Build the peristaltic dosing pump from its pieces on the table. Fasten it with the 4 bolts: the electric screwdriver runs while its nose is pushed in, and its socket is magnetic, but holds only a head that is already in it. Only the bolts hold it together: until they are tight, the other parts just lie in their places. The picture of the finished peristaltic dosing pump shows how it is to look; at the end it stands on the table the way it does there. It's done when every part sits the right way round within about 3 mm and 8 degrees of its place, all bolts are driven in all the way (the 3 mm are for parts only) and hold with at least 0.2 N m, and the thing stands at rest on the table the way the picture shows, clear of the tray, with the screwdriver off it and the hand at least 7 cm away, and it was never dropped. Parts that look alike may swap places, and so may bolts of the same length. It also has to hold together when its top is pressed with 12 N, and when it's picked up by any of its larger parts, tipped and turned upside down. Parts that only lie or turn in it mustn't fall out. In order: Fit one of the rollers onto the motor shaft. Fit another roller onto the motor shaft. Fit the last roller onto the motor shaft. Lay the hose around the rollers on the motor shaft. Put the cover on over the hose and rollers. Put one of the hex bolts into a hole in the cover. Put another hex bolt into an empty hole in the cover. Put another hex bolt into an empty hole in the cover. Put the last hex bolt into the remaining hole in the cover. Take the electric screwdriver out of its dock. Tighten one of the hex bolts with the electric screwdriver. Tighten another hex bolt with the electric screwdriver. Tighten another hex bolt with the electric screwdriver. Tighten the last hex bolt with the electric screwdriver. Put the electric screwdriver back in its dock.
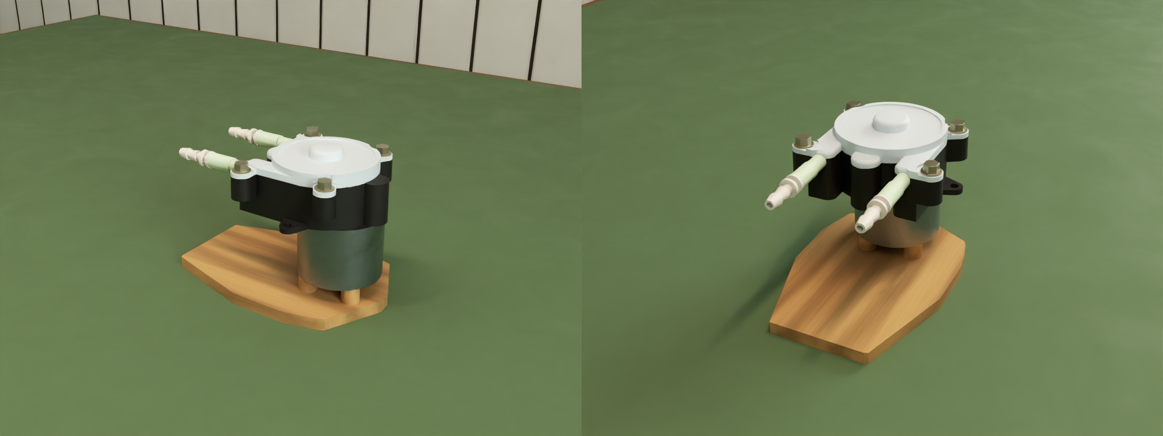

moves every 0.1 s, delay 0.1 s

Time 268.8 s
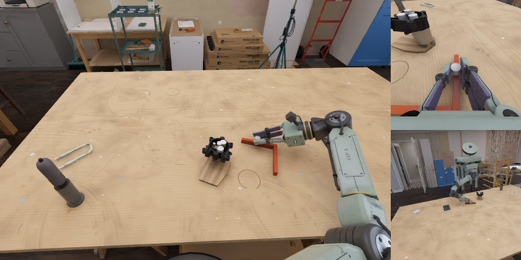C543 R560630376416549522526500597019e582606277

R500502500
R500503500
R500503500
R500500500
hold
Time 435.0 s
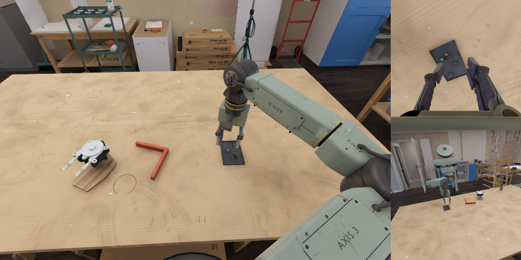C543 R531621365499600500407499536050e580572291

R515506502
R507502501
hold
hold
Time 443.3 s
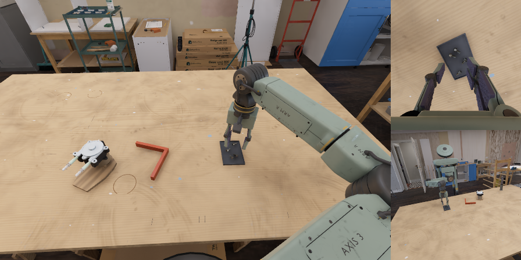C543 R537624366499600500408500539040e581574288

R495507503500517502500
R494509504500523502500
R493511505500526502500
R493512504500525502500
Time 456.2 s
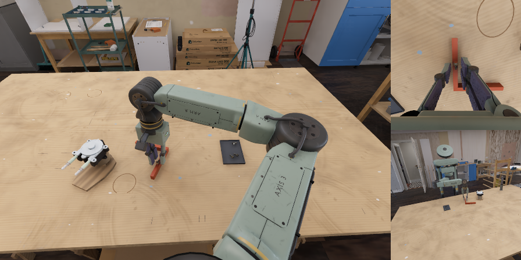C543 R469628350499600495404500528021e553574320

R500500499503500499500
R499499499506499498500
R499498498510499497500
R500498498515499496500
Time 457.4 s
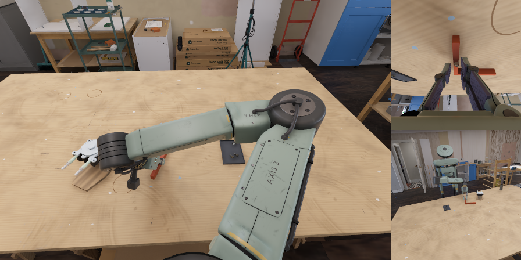C543 R469628348517576562403500526021e543559324

R499502497522500494500e456483516
R498502498518500495500
R499501498513500496500e466495511
R500501499509500497500e475495507
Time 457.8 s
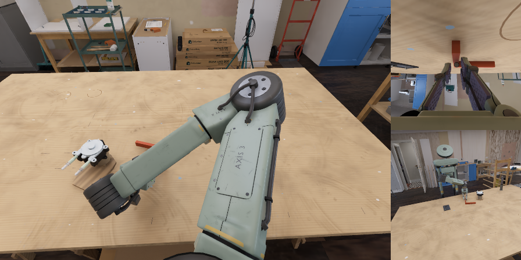C543 R468629347522553582403500526021e527555329

hold
R500500500501501499500
hold
hold
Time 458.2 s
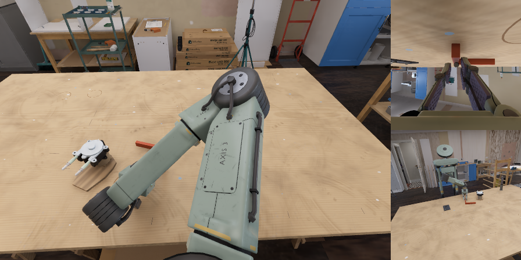C543 R468629346523547585403500526021e523554330

hold
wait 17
R499500500
hold
hold
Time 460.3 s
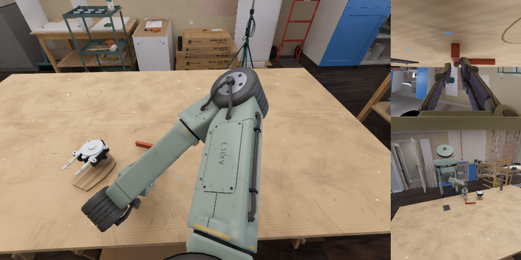C543 R468629346523547585404500526021e523554330

R499500500500500500479
hold
hold
hold
hold
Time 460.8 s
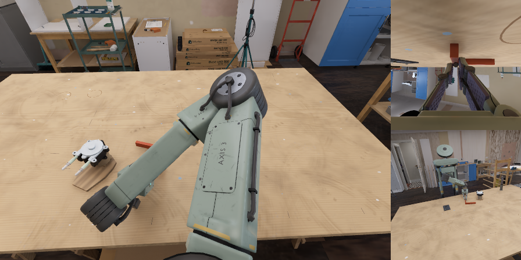C543 R468629346523547585404500526011e523555330

hold
hold
hold
hold
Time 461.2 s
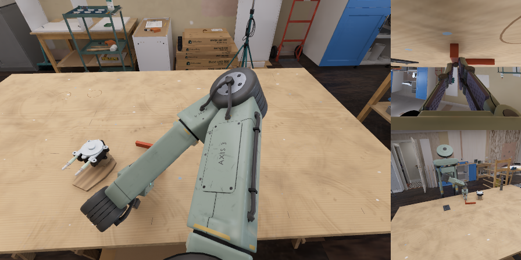C543 R468629346523547585404500526011e523555330

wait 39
R501499500
R501498500
R500495500498500501500
R500492500494500502500
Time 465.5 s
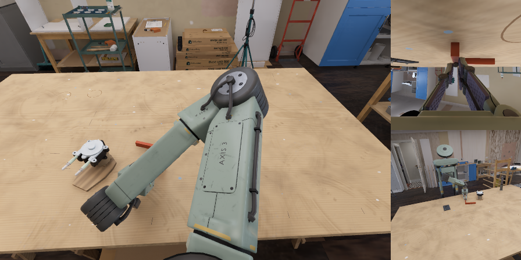C543 R468628346523548585404501526011e523554330

R501489501489500503500
R501486503483500505500
R501484503479500506500
R501482503476500507500
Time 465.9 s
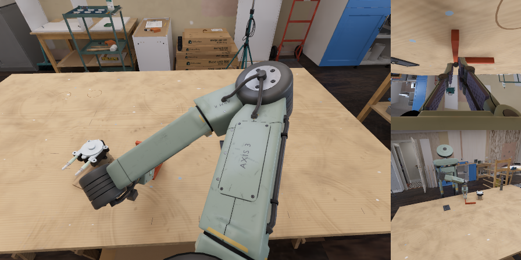C543 R468623347521564574404501527011e533549325

R498482504475502508500
R493482505477506509500
R486481504479512509500
R477482504483520508500
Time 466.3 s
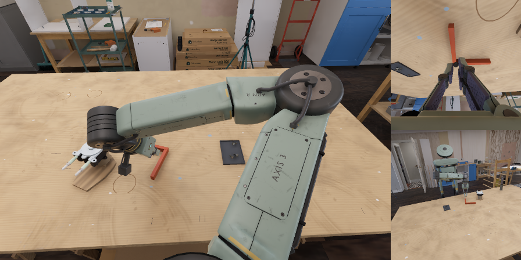C543 R466615348515588546405499532011e546548318

R468484504486528508500
R460486504489534508500
R457489503492536508500
R456493504494537509500
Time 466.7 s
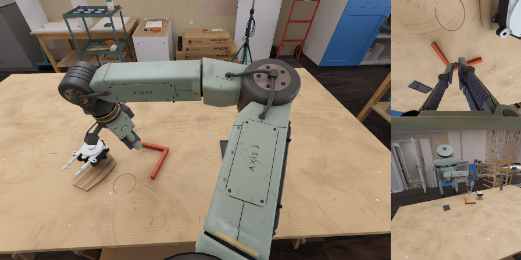C543 R452608350518596519428499569011e533548325

R458496504494536510500
R464499504496532509500
R470501504498527508500
R479501504499518506500
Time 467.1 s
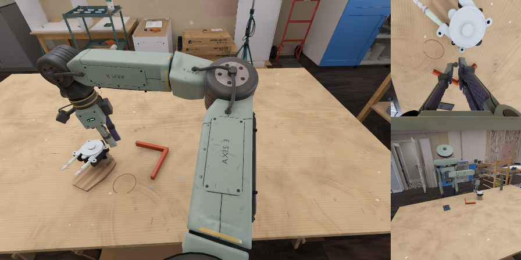C543 R433607351510599503475500597011e515550330

R488501502499510504500
R494501501500505502500
hold
hold
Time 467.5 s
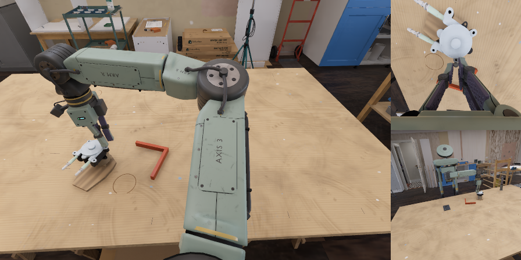C543 R430607352507600501485500599011e513551331

hold
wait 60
R499501500502500500500
R498503499503499501500
R497503499503499501500
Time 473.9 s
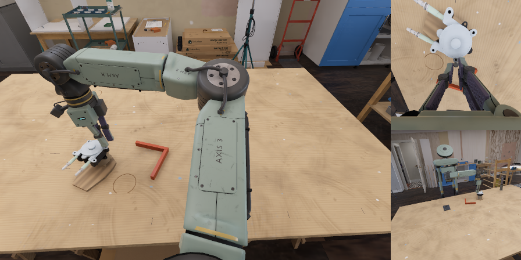C543 R430607352507600502485499599011e513550331

R498503500
R498502500501500500500
R499502500
R500501500500500502500
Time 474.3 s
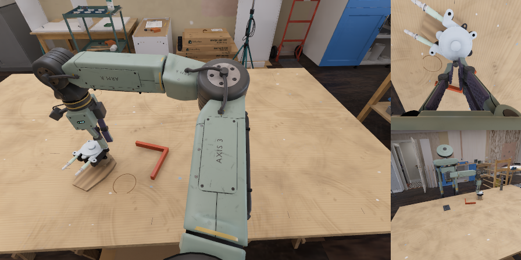C543 R429609352506600505484496599011e513551331

R500501499500500503500
R500501499500500505500
R499502500499500506500
R501502500499500506500
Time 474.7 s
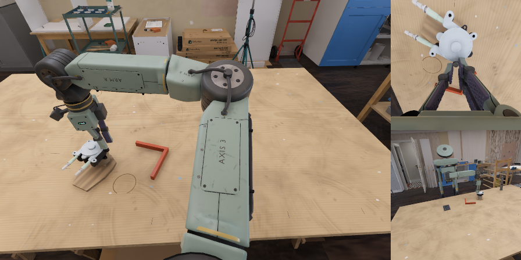C543 R429609351501600506484495599011e517552331

R501502500499500505500
R501502500499500504500
R501501501499500505500
R501501500499500505500
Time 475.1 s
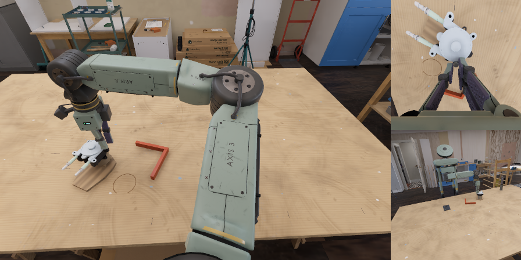C543 R429610351494600504485495599011e521554331

R500501500499500505500
R500501500499500505500
R500501500500500505500
R501501500500500505500
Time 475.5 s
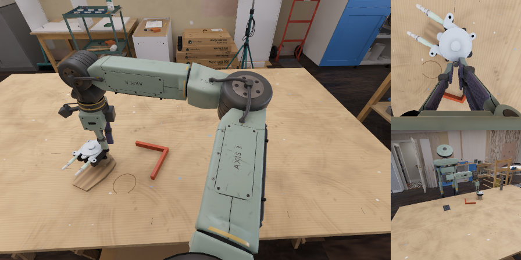C543 R430610352487599503485495599011e525557330

R501501500499500505500
R501502500499500505500
R501502500499500505500
R501501500499500504500
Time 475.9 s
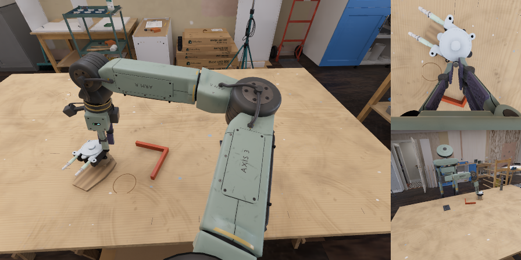C543 R430611352479598502486495599011e530560329

hold
R500500500500500501500
hold
hold
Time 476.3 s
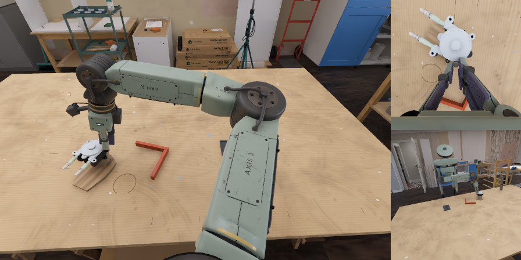C543 R430611352476597501486495599011e532561329

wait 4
R500500500500500500515
R500500500500500500508
hold
hold
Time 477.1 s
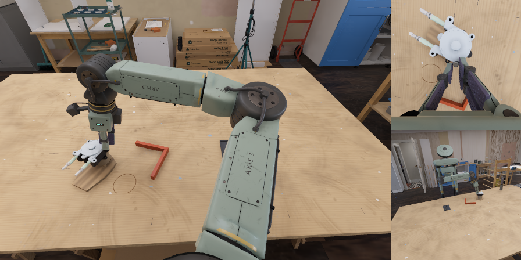C543 R430611352475597501486495599017e532561329

hold
hold
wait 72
R500497501
R502494501
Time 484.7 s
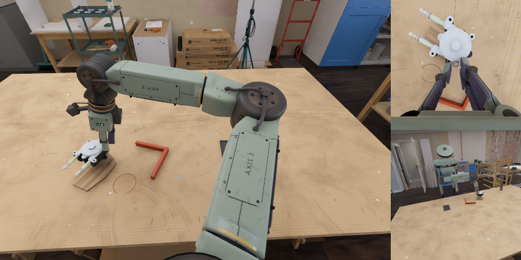C543 R430611352475597501486495599019e532561329

R508491501500499500500e505501498
R516490503500498499531
R527492505500497498500
R536495507501497498500
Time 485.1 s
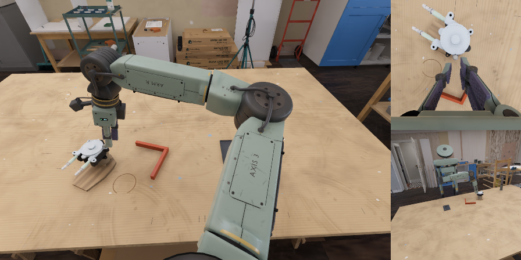C543 R435607353476597501484495599020e535561328

R543499509501496497500
R547501509501496497500
R549503509500496497500
R550504508500496496500
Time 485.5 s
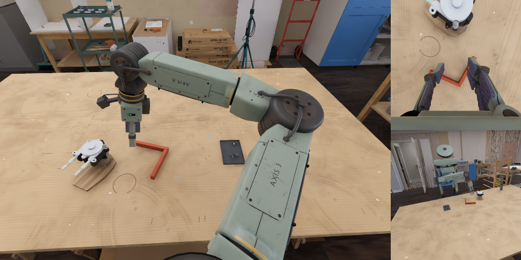C543 R457607357480598501477494597050e550562320

R549506508501495496500
R549507508501495496500
R549508508501496497500
R550508509501496497500
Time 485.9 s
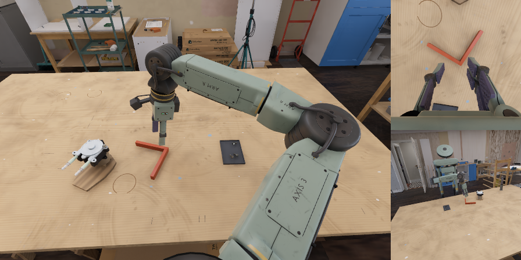C543 R475609360484599501471494596050e559564314

R549509510501496496500
R548509511501496496500
R549509511501496497500
R548509511501496497500
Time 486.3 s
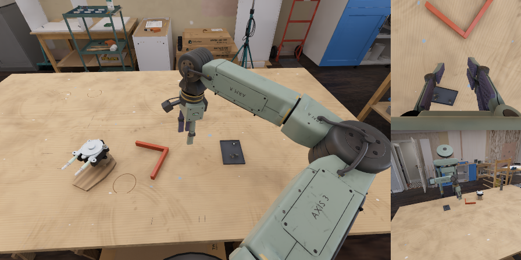C543 R496613365488599502465494593050e569567305

R548509511502496496500
R547509510502496496500
R547510509501496497500
R546511509501496497500
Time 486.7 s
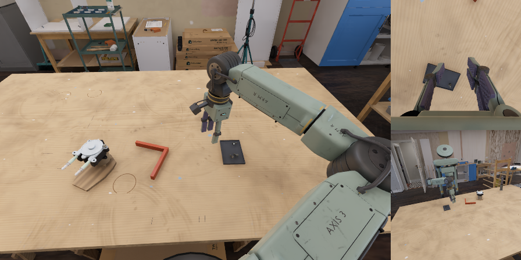C543 R519617371493600504458493591050e576570296

R540511509502496497500
R535510508502497497500
R526508505501498498500
R516505503501499499500
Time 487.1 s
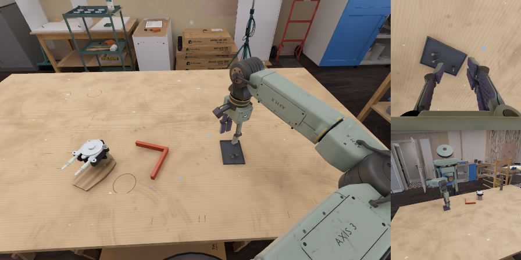C543 R533621374495600506454493589050e579571292

R507503502
hold
hold
hold
hold
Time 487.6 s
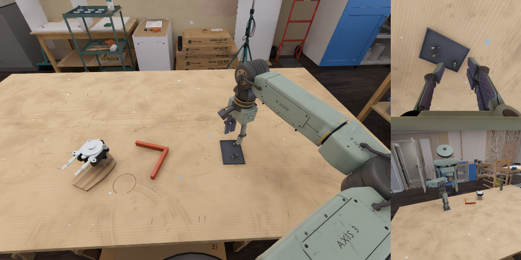C543 R536622374496600506454492588050e580572291

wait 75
R500500500500499500466
hold
R500501500
R500504500
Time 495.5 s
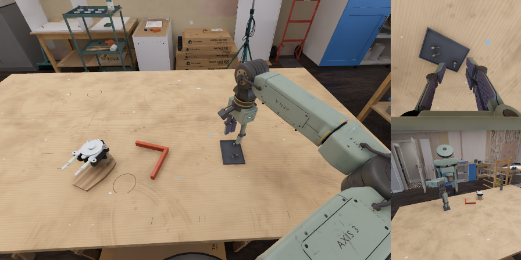C543 R536622374496600506453492588040e580572291

R500506500
R500508500
R501509499
R501510499
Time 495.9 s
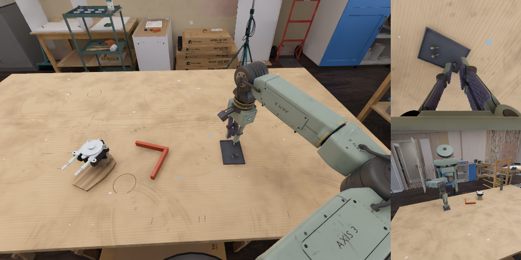C543 R536625375496600506453492588016e580574291

R500509499500501500500
R500509500
R500509500
R500509500
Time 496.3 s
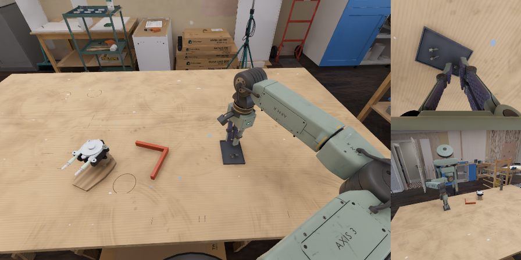C543 R536629374496600506454492588016e580575290

R500508500
R500506500
R500503500
R500501500
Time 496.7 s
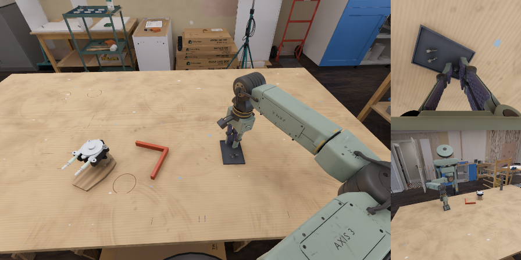C543 R536632374496600506454492588016e580577290

R500501500500500500484
hold
hold
hold
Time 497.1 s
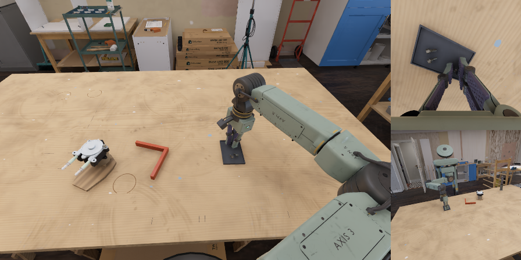C543 R536632374496600507454492588011e580577290

hold
hold
hold
hold
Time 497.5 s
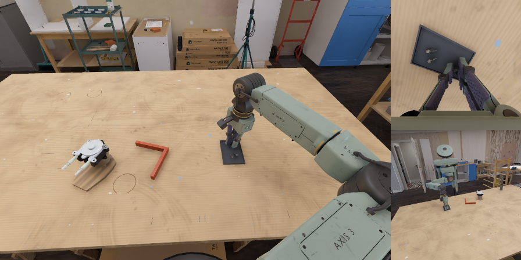C543 R536632374496600506454492588011e580577290

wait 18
R500498501
R499494501
R495491499500498500500
R490490496500496500500e498498503
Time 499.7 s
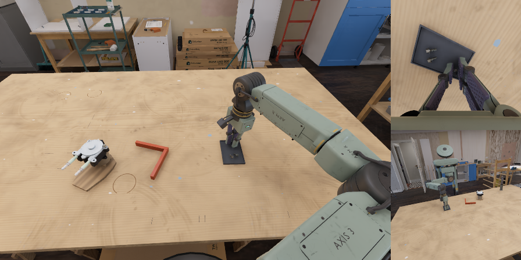C543 R536631374496600506453492588011e580576291

R481490493499493499500
R472491489499490499500
R464493486499487500500
R460496484499486500500
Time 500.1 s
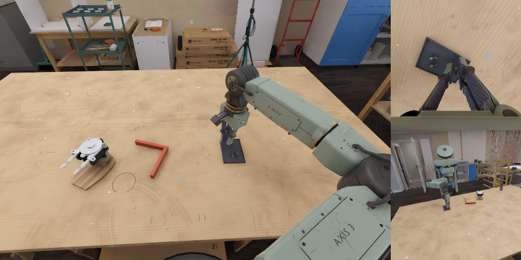C543 R528626371496600506445493583011e579573292

R458498484498485499500
R454499482498483499500
R454500482499484500500
R455499483499484500500
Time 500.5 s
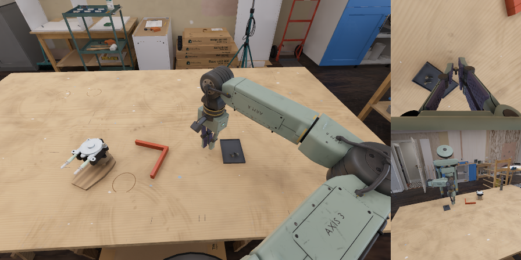C543 R510624364497600503427496569011e575572298

R454499484499484500500
R455499485499484499500e481501524
R454499483499484499500
R455499481499484499500
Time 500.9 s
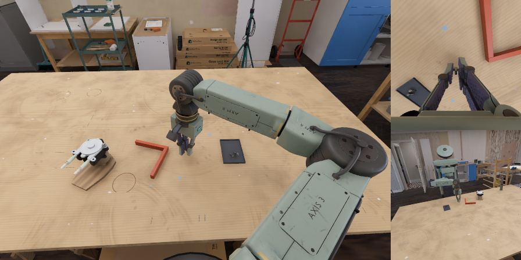C543 R491625356497600501413497549011e568572307

R458500482499485500500
R464499486499487500500
R474500490499491500500
R483500493500494500500
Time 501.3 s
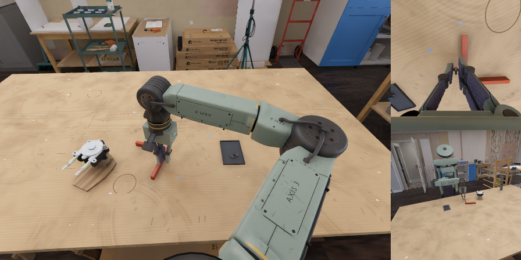C543 R472626348499600499404499528011e556572318

R491500496
hold
hold
hold
